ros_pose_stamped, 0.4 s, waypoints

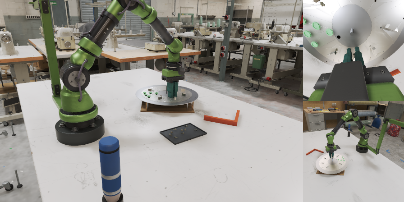R 441 29 65, 0 0 -100, 100 -8 0, 13. Camera -172 -743 401, 51 79 -35, 84 -54 1
pose: {position: {x: 0.4411, y: 0.0293, z: 0.0647}, orientation: {x: 0.734, y: 0.679, z: -0.001, w: 0.001}}
gripper: {position: 0.0131}

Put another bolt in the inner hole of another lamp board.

pose: {position: {x: 0.4397, y: 0.0276, z: 0.0797}, orientation: {x: 0.736, y: 0.677, z: -0.002, w: 0.005}}
